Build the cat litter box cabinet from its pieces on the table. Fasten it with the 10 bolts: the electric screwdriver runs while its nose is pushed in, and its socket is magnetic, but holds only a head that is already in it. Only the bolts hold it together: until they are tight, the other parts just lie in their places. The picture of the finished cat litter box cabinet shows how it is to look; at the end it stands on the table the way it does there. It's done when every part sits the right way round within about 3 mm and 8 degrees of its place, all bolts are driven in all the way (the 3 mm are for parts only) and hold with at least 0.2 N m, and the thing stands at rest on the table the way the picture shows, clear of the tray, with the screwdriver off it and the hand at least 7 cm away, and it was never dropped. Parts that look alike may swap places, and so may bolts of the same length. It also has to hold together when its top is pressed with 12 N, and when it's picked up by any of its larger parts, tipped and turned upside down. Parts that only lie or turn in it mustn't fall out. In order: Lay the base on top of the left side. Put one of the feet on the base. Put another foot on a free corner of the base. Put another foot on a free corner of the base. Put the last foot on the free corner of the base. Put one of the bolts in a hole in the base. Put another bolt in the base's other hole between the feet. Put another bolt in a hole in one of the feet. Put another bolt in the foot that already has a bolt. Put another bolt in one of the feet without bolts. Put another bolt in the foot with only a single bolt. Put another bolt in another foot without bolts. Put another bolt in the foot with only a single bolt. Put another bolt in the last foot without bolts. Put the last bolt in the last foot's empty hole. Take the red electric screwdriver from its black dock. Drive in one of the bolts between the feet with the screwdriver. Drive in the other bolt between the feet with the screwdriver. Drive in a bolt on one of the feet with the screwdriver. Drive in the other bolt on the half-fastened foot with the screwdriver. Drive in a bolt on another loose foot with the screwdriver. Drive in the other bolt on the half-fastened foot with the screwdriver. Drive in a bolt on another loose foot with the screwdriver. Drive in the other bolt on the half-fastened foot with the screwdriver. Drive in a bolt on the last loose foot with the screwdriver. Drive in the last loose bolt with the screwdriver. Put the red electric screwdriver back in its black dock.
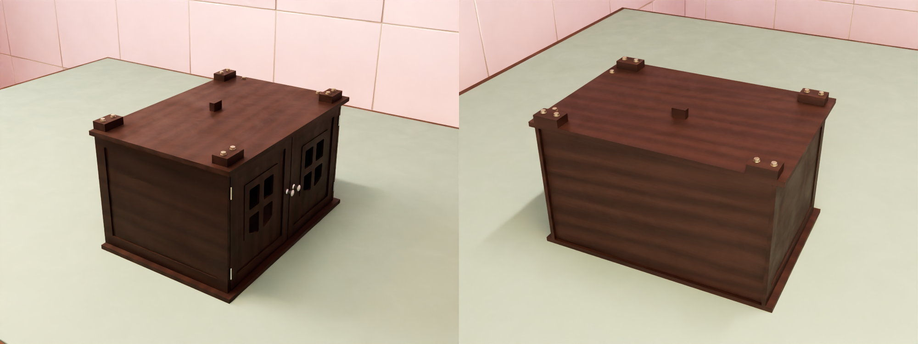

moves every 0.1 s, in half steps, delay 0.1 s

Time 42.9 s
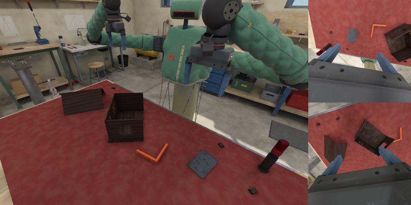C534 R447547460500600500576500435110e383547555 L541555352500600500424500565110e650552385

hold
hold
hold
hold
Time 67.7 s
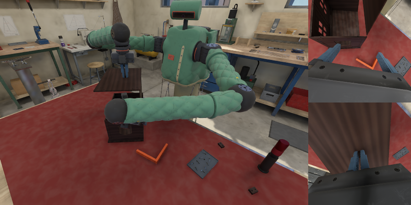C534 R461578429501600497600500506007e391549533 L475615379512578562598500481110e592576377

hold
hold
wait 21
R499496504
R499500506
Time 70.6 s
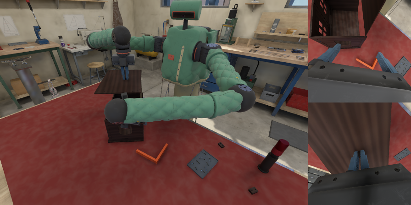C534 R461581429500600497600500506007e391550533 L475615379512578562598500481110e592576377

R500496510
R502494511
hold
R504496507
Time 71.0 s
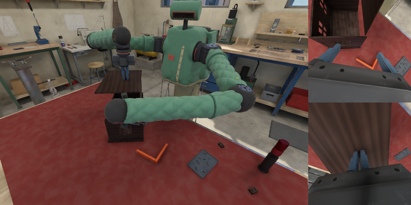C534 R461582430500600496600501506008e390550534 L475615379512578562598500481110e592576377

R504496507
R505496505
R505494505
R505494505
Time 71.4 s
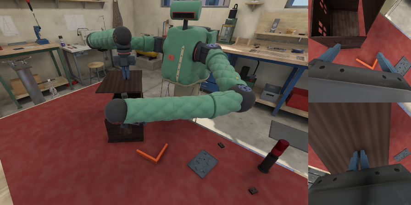C534 R462582431500600497600501506007e390550534 L475615379512578562598500481110e592576377

hold
R503496505
hold
R499496506
R497496505
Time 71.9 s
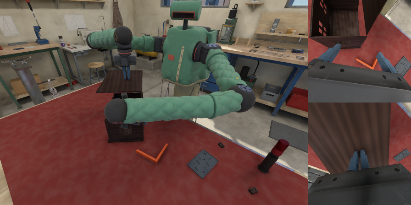C534 R462581431499600497600501506007e390550534 L475615379512578562598500481110e592576377

R497496505
hold
hold
hold
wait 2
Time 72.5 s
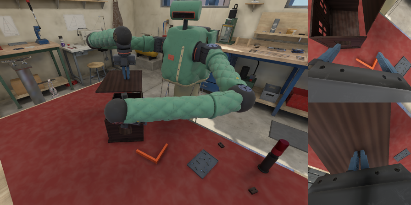C534 R462582431500600497600501506007e390550535 L475615379512578562598500481110e592576377

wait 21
R499498504502500500500
R498500501504502499500
R498502501506502499500
R500500502
R501498502
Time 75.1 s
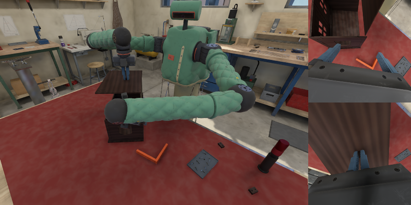C534 R462583431500600499600500505008e390550534 L475615379512578562598500481110e592576377

R501496502502500500500
hold
R501496502502498500500
hold
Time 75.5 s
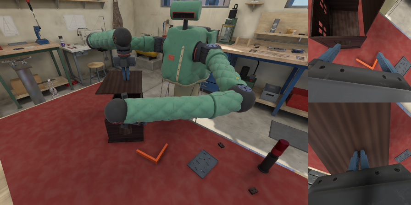C534 R462583430499600500600501505007e391550533 L475615379512578562598500481110e592576377

R503496503
R503496503500498500500
hold
R501496502
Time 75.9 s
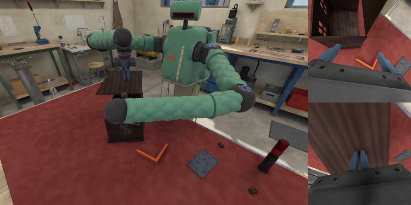C534 R462583430499600500600501506007e391550532 L475615379512578562598500481110e592576377

R501496502500498498500
R501498502
R499498504
R497496505500500500500
R497494505500502500500
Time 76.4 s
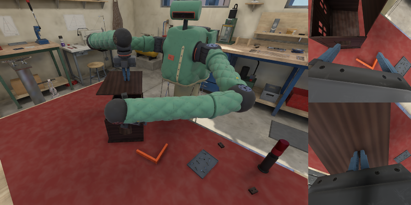C534 R462583430500600500600500507008e391551532 L475615379512578562598500481110e592576377

hold
hold
hold
R501496502
R503496503500498500500
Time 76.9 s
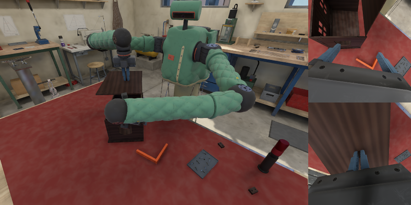C534 R462583430500600500600500506007e391551533 L475615379512578562598500481110e592576377

R503496503
R503498503
R501500502
hold
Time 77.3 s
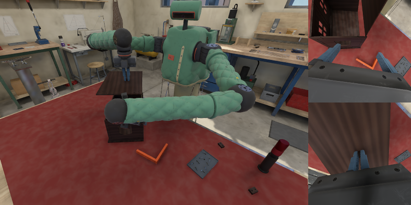C534 R462584430499600500600501507007e391551532 L475615379512578562598500481110e592576377

R499496504
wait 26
R501496504
R501500502
R500504500502498500500
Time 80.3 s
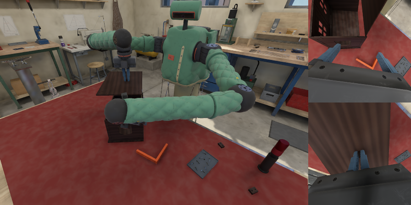C534 R462584430500600500600500507007e391551532 L475615379512578562598500481110e592576377

R500506500
R500506500502500499500
R500506500502500500500
R502506500502498500500
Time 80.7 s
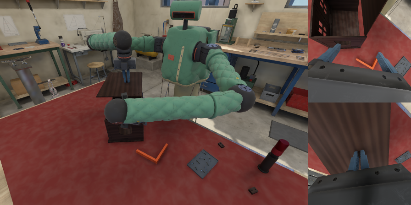C534 R462586430500600501600500507007e391552532 L475615379512578562598500481110e592576377

R502506500
R501508502
R501508502
R501508502
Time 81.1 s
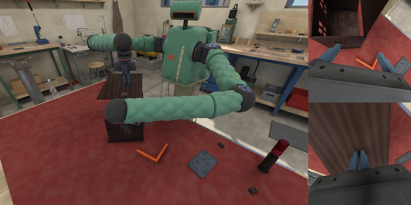C534 R462588429499600502600501507007e392553531 L475615379512578562598500481110e592576377

R501508502
R501508502
R501508502
R501506504
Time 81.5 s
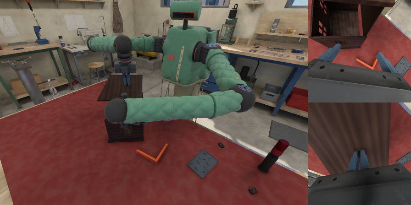C534 R462591429499600502600501507007e391554531 L475615379512578562598500481110e592576377

R501502504
hold
hold
R501496502
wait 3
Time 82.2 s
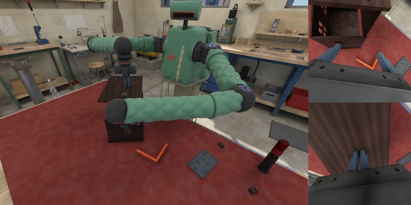C534 R462592429499600502600501507007e391555531 L475615379512578562598500481110e592576377

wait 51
R501498502
R501502502500500500500
R501506502
R501508504
R501508504
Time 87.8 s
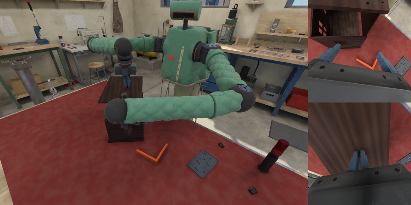C534 R462593429499600503600501507007e391556531 L475615379512578562598500481110e592576377

R501508502
R501508502
R501510502500498500500
R501510504
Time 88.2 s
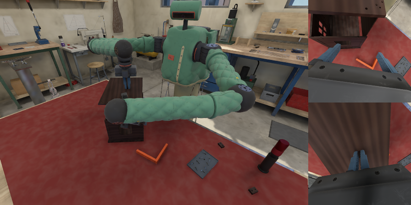C534 R462596429499600503600501507007e391557531 L475615379512578562598500481110e592576377

R501510504
R501510504e501508494
R501510502 Le481504502
R503508503e504510493
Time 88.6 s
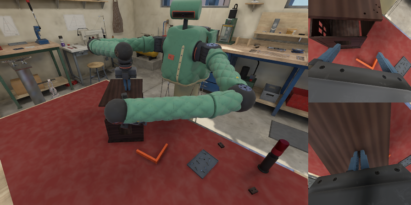C534 R462598429499600503600501507007e391558531 L475615379512577562598500481110e592575377

R501510504
R501502502
R501506504
R501508504
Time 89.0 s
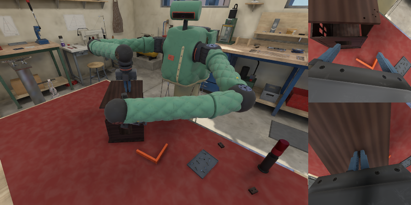C534 R462601429499600503600501507007e391559531 L475615379512578562598500481110e592575377

R499508504
R500508502
R500508502
R501508502
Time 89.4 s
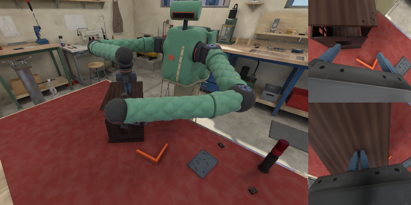C534 R462604429499600503600501507007e391560531 L475615379512578562598500481110e592575377

R501506504
R501506504
R501506504
R500508502
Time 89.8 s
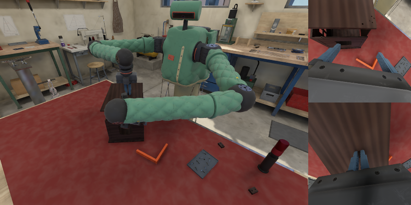C534 R462606429499600502600501507007e391561531 L475615379512578562598500481110e592575377

R500508502
R501508504
R501506504
R501508504
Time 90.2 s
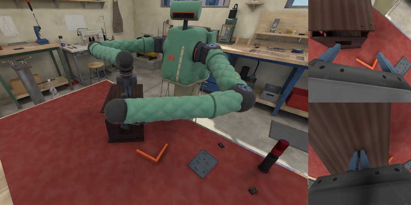C534 R462608429499600502600501507007e391563531 L475615379512578562598500481110e592575377

R501508504
R501508504
R501508504
R501508502
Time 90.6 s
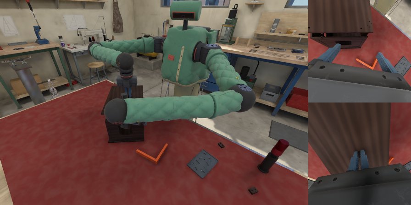C534 R462611429499600502600501507007e390564531 L475615379512578562598500481110e592575377

R501508502
R501508502
R501508504
R501506504
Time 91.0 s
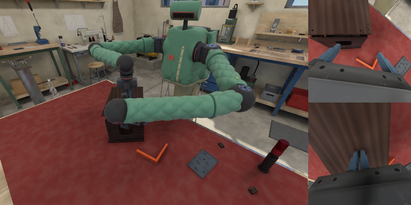C534 R462613429499600503600501507007e390566531 L475615379512578562598500481110e592575377

R501506502
R501508502
R501508502
R501508502
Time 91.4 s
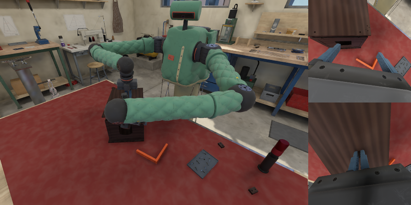C534 R462616429499600503600501507007e390567531 L475615379512578562598500481110e592575377

R501506504
R501506504
R499506504
R499508504
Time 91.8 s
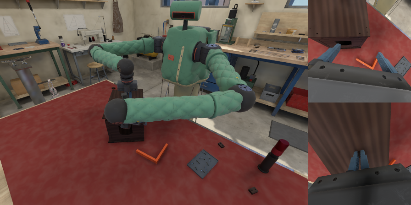C534 R462618429499600503600501507007e390568531 L475615379512578562598500481110e592575377

R499508504
R499506504
hold
R500498502500500500500
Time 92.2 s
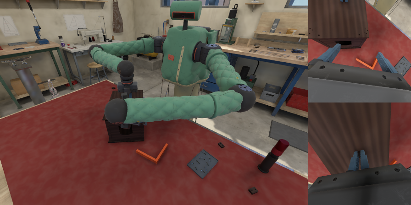C534 R462620429499600503600501507007e390570532 L475615379512578562598500481110e592575377

hold
hold
R499494504
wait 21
R499496504500500500504
R500500502
R499504504
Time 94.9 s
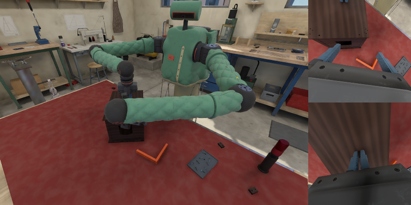C534 R462621429499600503600500507007e390570532 L475615379512578562598500481110e592575377

R499504504498500501500
R499500506496500501500
hold
R499496504
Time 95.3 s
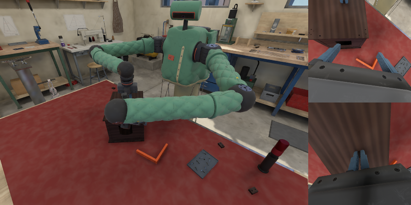C534 R462622429499600501600501507008e390571532 L475615379512578562598500481110e592575377

R500498502504500501500
R500498500508500502500
hold
hold
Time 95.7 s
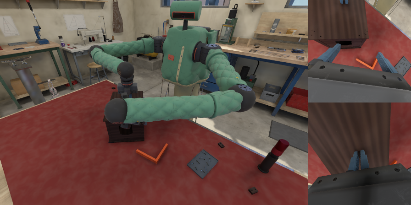C534 R462622429499600503600501507008e390571531 L475615379512578562598500481110e592575377

R499496506496500501500
R499496506494500501500
hold
hold
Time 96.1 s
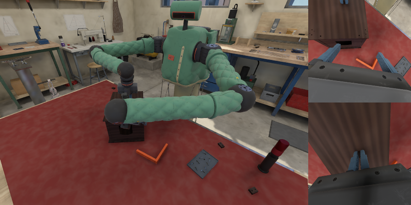C534 R462622429499600502600501507008e390571532 L475615379512578562598500481110e592575377

R500496502502500500500
R500496500506500501500
hold
R500496502
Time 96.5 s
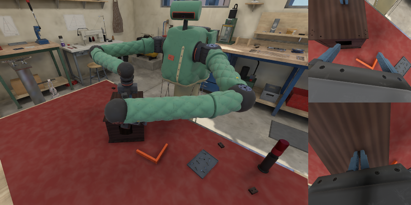C534 R462622429499600504600501507008e391571531 L475615379512578562598500481110e592575377

R499496506496500501500
R499498506494500501500
hold
R500498502500500500500
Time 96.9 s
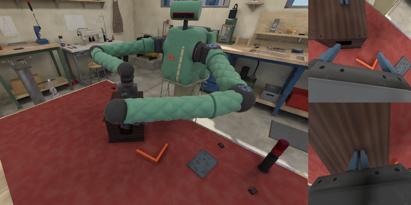C534 R462622429499600502600501507008e390571532 L475615379512578562598500481110e592575377

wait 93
R499496504
hold
R499498504500500500518
hold
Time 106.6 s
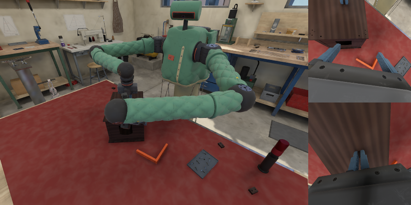C534 R462623429499600502600500507008e390571532 L475615379512578562598500481110e592575377

hold
hold
hold
hold
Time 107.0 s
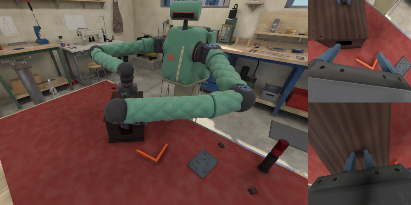C534 R462623429499600503600500507026e390571532 L475615379512578562598500481110e592575377

R501490502 L510500502496496499500
R500474502 L530506505494488492500
R494460507500502500500 L554510507489482487500
R478452523500506500500 L570514509485476484500
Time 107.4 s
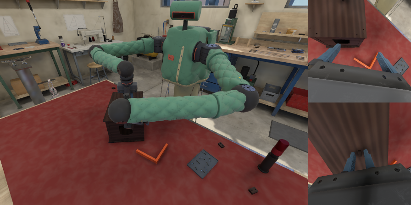C534 R462620429499600502600501507026e390570532 L479616379511579560599496487110e595575377

R457454543500512500500 L576516508486472482500e566494499
R434462560498516500500e469488571 L574518509486470482500
R419470573498518500500 L574518508486470482460e567496504
R414470576500518500500e467492595 L576518508486470482460
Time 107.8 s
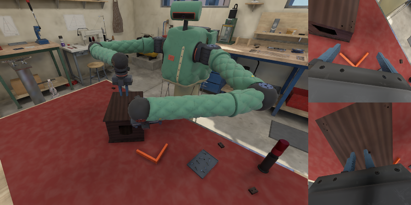C534 R452611438500600502600501498026e386566542 L494620380510584553598484508110e612573377

R418478575500520500500 L580524509486470482460
R422468570500520502500 L577514506485470484500
R421474574500518502500 L579518507485468486460
R418474575500518500500e484494593 L578520508485468486478e566494516
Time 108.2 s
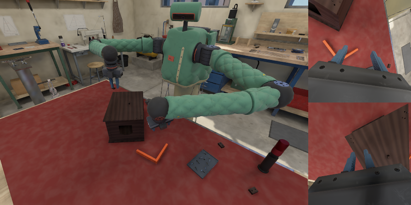C534 R435606454499600501599501484026e380564563 L511625380508588546591475532070e629572379

R421476574500518500500 L576518510487470487500
R416474576500520500500 L576518508487468487500
R418476575500520500500 L577518506487468487500
R418474575500520500500e499496588 L577516506486468488500
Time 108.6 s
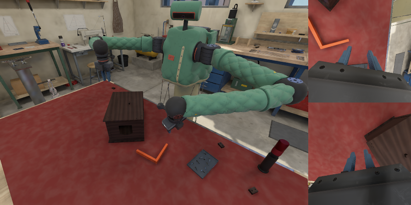C534 R418602469500600501596501471026e377563585 L527630381507592539579471554048e646571383

R420474575500518500500 L579516507486466488500e566498526
R421472574500518500500 L579516507486466488500
R419472573500520502500 L577514506486466490500
R419476573498520501500e509498574 L576520508488468491500
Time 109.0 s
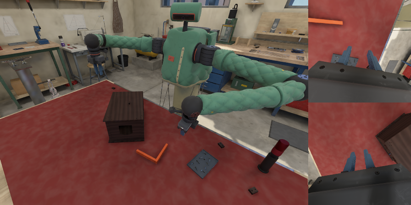C534 R401596485500600500591500458026e378562605 L544634382506595530561473575048e663570390

R419474571498518500500 L576518508488468491500
R424474570500518500500 L574518508487466493500
R428480567500516500500 L580524509487464493500
R440478553500514500500 L579520507487466495500
